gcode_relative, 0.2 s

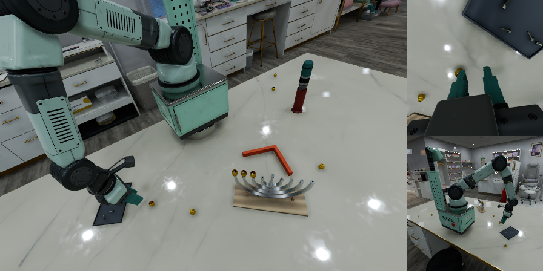R 228 -360 814, -7 27 -96, -96 -27 0, 27. Camera 637 -253 1330, -67 29 -68, 51 84 -15

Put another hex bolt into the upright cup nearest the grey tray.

G91 G1 X-26.5 Y-16.7 Z2.1 A-6.0 B-2.1 C10.6 S11.3
